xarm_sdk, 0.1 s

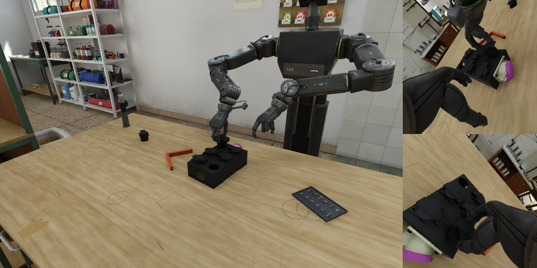R 595 -201 120, -16 -6 -98, 98 -11 -16, 40, tips 13 13 104, 20 66 106, 5 65 105, -9 36 47, -18 35 43. L 539 -28 153, 0 0 -100, -82 57 0, 71, tips 13 2 104, 20 -81 105, 6 -81 106, -8 -34 55, -18 -33 50. Base. Camera 1411 290 577, -73 -54 -42, -57 82 -5
right.set_servo_cartesian([595.3, -200.7, 119.8, -171.0, 4.3, 84.5])
right.set_gripper_position(422)
right.move_thumb(12.8, 13.0, 104.3)
right.move_index(19.6, 66.1, 105.7)
right.move_middle(5.4, 65.1, 105.3)
right.move_ring(-8.8, 35.7, 47.2)
right.move_little(-18.2, 34.9, 42.5)
left.set_servo_cartesian([539.2, -28.1, 152.8, -180.0, 0.2, -124.9])
left.set_gripper_position(751)
left.move_thumb(13.1, 2.4, 104.3)
left.move_index(19.9, -81.3, 105.2)
left.move_middle(5.7, -81.4, 105.5)
left.move_ring(-8.2, -34.1, 55.4)
left.move_little(-17.6, -32.9, 50.3)
base.move(0.0, 0.0, 0.0)

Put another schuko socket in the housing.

right.set_servo_cartesian([596.9, -201.3, 117.5, -171.0, 4.5, 84.5])
right.set_gripper_position(264)
right.move_thumb(14.3, 33.9, 99.6)
right.move_index(18.8, 55.0, 103.3)
right.move_middle(5.3, 54.2, 102.3)
right.move_ring(-9.0, 35.9, 47.2)
right.move_little(-17.8, 34.9, 42.4)
left.set_servo_cartesian([539.1, -28.4, 152.8, -180.1, 0.1, -124.9])
left.set_gripper_position(753)
left.move_index(19.8, -81.7, 105.2)
left.move_middle(5.7, -81.9, 105.5)
left.move_ring(-8.2, -33.8, 54.7)
left.move_little(-17.4, -32.9, 50.5)
base.move(0.2, -0.1, 0.0)
